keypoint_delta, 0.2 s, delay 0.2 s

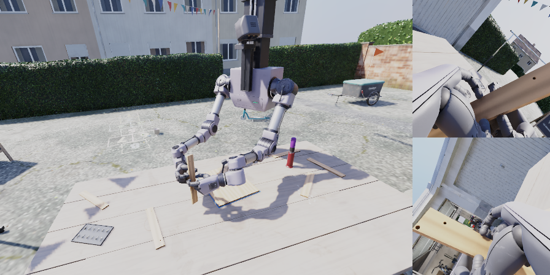R -91 532 752, 80 -15 -59, -59 1 -81, 19, tips 16 24 108, 23 71 109, 5 45 62, -12 43 56, -28 40 51. L -98 556 750, -80 19 58, 58 -2 81, 20, tips 15 -22 108, 23 -69 109, 5 -45 64, -12 -43 57, -28 -40 51. Base. Camera 734, -2 41 91, 100 5 0

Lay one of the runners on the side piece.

R500500500503500504497500497t500498500i500501501m500500500r500500500l500500500 L500500500491500487508500512t501488497i499508497m500500500r500500500l500500500 B500500500
